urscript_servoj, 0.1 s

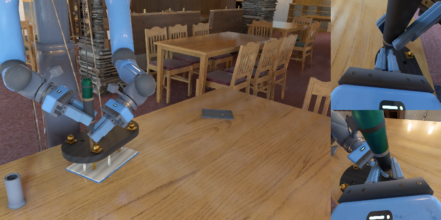R joints 7 -5 112 51 -70 124, 526 -108 216, 59 66 -47, 74 -67 -2, 30. L joints -17 15 80 52 -76 107, 524 -95 151, 5 -82 -57, -100 -7 1, 9. Torso joints 724. Base. Camera 1291 -403 573, -74 55 -38, 58 81 3
servoj([0.1254, -0.0919, 1.9595, 0.8893, -1.2244, 2.1688]) # right
rq_move(174) # right
servoj([-0.2928, 0.2689, 1.3883, 0.8999, -1.3339, 1.8663]) # left
rq_move(231) # left
set_torso([0.724])
set_base([0.000, 0.000, 0.0000])

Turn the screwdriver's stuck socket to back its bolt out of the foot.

servoj([0.1245, -0.0926, 1.9598, 0.8906, -1.2252, 2.1695]) # right
rq_move(255) # right
servoj([-0.2933, 0.2642, 1.3947, 0.8910, -1.3322, 1.8592]) # left
rq_move(255) # left
set_base([0.000, 0.000, 0.0004])
